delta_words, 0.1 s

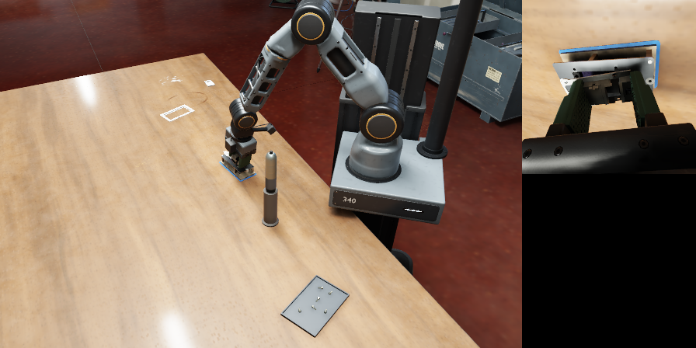R -71 880 1223, -10 97 22, 57 24 -78, 46. Base. Camera 934, 0 61 79, 100 0 0

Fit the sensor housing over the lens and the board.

R left 1 away 1 close 3 B500500500
